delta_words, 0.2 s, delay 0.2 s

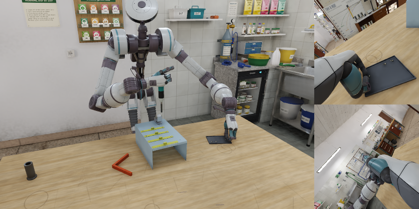R 71 317 1288, 61 -3 79, 79 -3 -61, 0, tips 84 118 98, 32 50 83, 7 49 83. L 465 744 1232, -9 99 -6, -13 5 99, 0, tips 24 -45 133, 27 -71 135, 8 -54 93. Base. Camera 752, 0 37 93, 100 1 0

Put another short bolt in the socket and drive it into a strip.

R right 0 tipaway 0t500500500i500502493m501503493 L left 3 down 5 near 1t500500499i501500500m500500500 B500500500
